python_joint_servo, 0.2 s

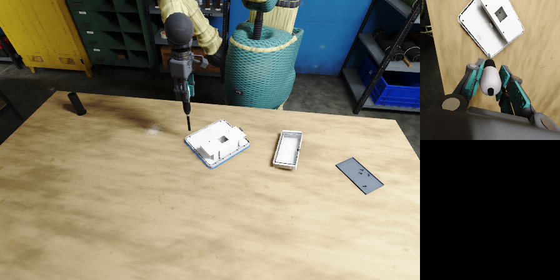R joints 151 15 49 89 -32 -82 -56, 682 11 253, 0 0 -100, 97 25 0, 32. Torso joints 302. Base. Camera 1209 475 750, -57 -38 -73, -55 83 -1
arm.servo_j([2.627, 0.261, 0.861, 1.561, -0.560, -1.424, -0.986])
arm.gripper.move(0.032)
torso.move(0.302)
base.move(0.000, 0.000, 0.000)

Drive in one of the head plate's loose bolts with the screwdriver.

arm.servo_j([2.656, 0.236, 0.822, 1.565, -0.529, -1.399, -0.853])
arm.gripper.move(0.000)
